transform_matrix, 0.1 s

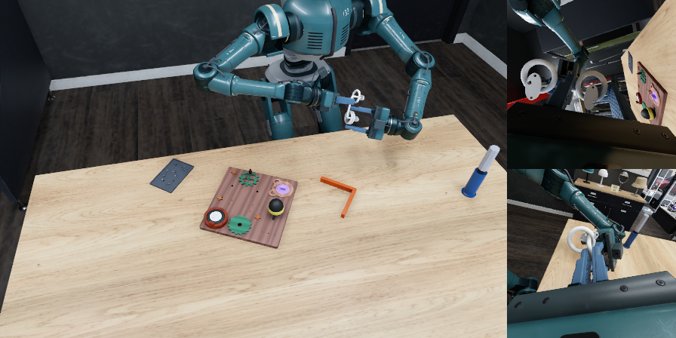R 416 -83 257, 22 93 -28, 90 -9 42, 5. L 432 -77 195, -57 -81 9, 36 -35 -86, 55. Base. Camera 1289 -814 1044, -64 27 -72, 40 92 -1
right matrix: -0.368 0.903 0.220 0.416 0.345 -0.087 0.934 -0.083 0.863 0.420 -0.280 0.257; gripper: 0.005
left matrix: -0.733 0.364 -0.575 0.432 0.464 -0.350 -0.814 -0.077 -0.497 -0.863 0.088 0.195; gripper: 0.055
base: 0.000 0.000 0.000

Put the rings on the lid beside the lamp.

right matrix: -0.368 0.903 0.221 0.416 0.346 -0.088 0.934 -0.083 0.863 0.421 -0.280 0.257; gripper: 0.000
left gripper: 0.062
